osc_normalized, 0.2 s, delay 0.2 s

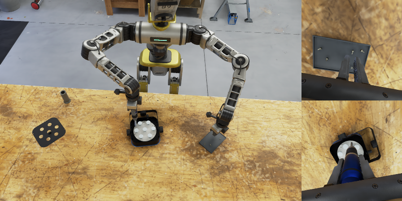R 482 -119 218, 0 0 -100, -100 0 0, 34. L 494 363 41, -3 -4 -100, -70 71 -1, 12. Base. Camera 1158 27 1245, -59 -5 -81, -8 100 0

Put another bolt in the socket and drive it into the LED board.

[0.000, 0.000, 0.000, 0.000, 0.000, 0.000, 0.56, -0.002, 0.000, -0.023, 0.007, 0.000, 0.000, 0.79, 0.000, 0.000, 0.000]
